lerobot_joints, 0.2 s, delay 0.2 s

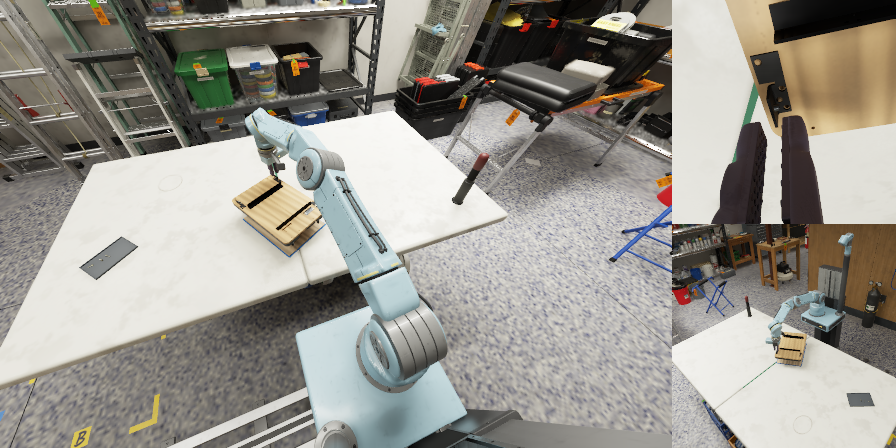R joints -3 69 34 35 -60 95 -37, 763 152 136, 4 2 -100, -51 86 0, 11. Torso joints 478. Base. Camera 11 159 699, 59 -21 -78, -34 -94 0
{"j1.pos": -3.2, "j2.pos": 69.0, "j3.pos": 34.1, "j4.pos": 35.3, "j5.pos": -60.3, "j6.pos": 94.5, "j7.pos": -36.7, "grip.pos": 15, "t1.pos": 478.3, "forward.pos": 0.0, "left.pos": 0.0, "turn_left.pos": 0.0}

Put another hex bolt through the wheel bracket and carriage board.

{"j1.pos": -3.4, "j2.pos": 68.4, "j3.pos": 34.0, "j4.pos": 35.0, "j5.pos": -59.9, "j6.pos": 95.4, "j7.pos": -36.0, "grip.pos": 15, "t1.pos": 478.3, "forward.pos": 0.0, "left.pos": 0.0, "turn_left.pos": 0.0}
